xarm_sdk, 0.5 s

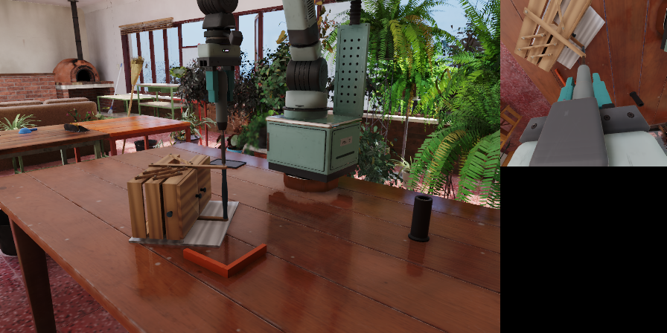R 438 18 1096, -1 0 -100, -99 10 1, 35. Camera 1039 683 1165, -70 -66 -27, -68 73 -1
arm.set_servo_cartesian([437.7, 18.2, 1096.2, 179.5, 0.0, -96.0])
arm.set_gripper_position(313)

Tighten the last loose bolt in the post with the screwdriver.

arm.set_servo_cartesian([437.5, 18.2, 1096.0, 179.5, 0.0, -74.4])
arm.set_gripper_position(0)
